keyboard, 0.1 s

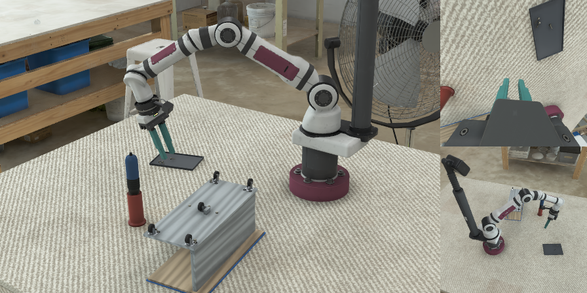R -178 780 1714, 28 96 4, 68 -23 69, 20. Camera 887, -1 41 91, 100 3 0

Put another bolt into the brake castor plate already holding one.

> a3 f9 w21 k2 q7
